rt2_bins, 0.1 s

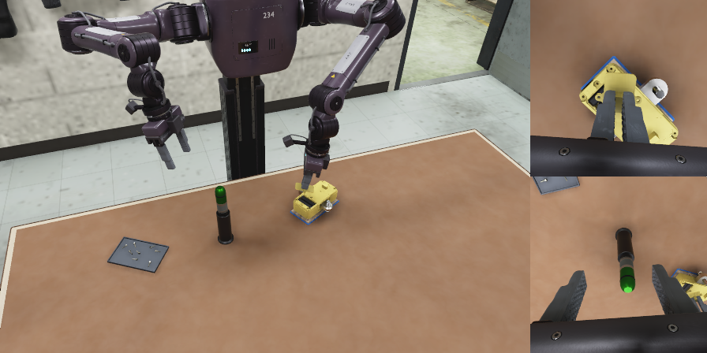R 468 -326 1053, 16 20 -97, -77 64 0, 68. L 489 34 872, -4 -19 -98, -92 39 -4, 7. Base. Camera 1380 -376 1736, -72 23 -65, 31 95 -1

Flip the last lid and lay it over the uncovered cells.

0 128 128 128 128 128 128 97 130 128 127 135 125 100 255 128 128 128
